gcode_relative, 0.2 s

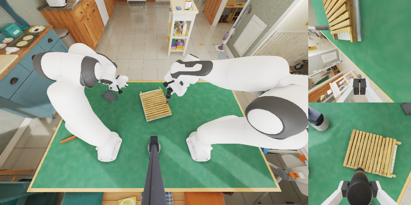R 382 -122 1019, -23 41 -88, 86 50 1, 36. L 544 270 877, 18 -71 -68, -11 68 -73, 2. Head 0 60. Camera -94 0 1656, 50 0 -87, 0 -100 0

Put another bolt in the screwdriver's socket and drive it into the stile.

T1 G91 G1 X0.0 Y0.0 Z0.0 A0.0 B0.0 C0.0 S26.3
T2 G91 G1 X5.0 Y-13.9 Z5.7 A-5.5 B7.3 C7.0 S0.0
